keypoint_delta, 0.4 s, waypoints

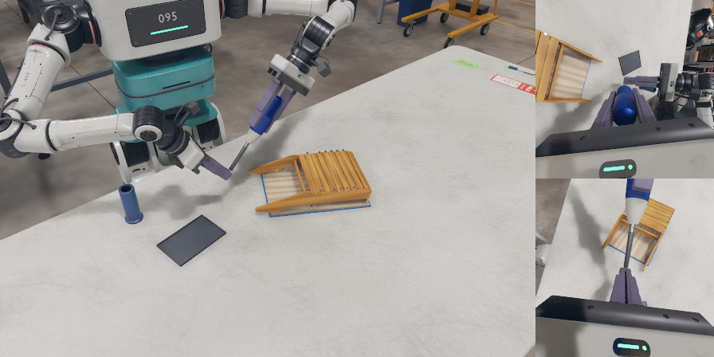R -113 689 865, 54 78 32, 50 0 -86, 2. L -23 578 920, -55 77 -33, -58 -64 -51, 37. Base. Camera 809, 0 63 77, 100 0 0

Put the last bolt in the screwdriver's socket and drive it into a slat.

R500497500505499498500499505 L498498499530516487468483514 B500500500
